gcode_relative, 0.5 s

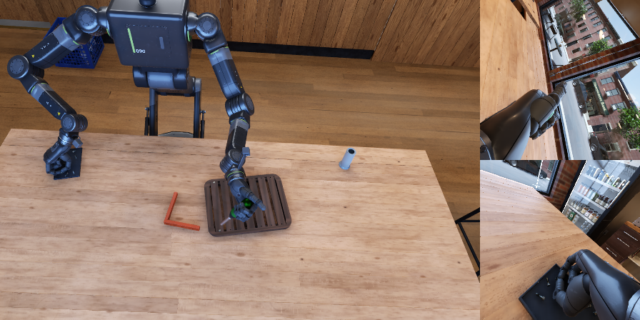R 462 -337 758, 23 3 -97, 55 -83 11, 0, tips 19 40 105, 20 54 107, 6 44 64, -10 42 57, -21 41 51. L 753 364 1003, 91 -37 20, -42 -86 28, 0, tips 66 -94 79, 21 -39 74, 5 -36 72, -11 -31 67, -28 -40 74. Base. Camera 1212 330 1881, -61 3 -79, -2 100 6

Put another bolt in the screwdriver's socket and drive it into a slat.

T1 G91 G1 X0.0 Y0.4 Z15.1
T1 M100 (thumb) 0.0 1.2 -0.1
T1 M100 (index) -0.5 -1.4 -0.1
T1 M100 (middle) 0.0 0.0 -1.0
T1 M100 (ring) -0.9 0.5 -0.2
T2 G91 G1 X0.1 Y-0.3 Z0.1
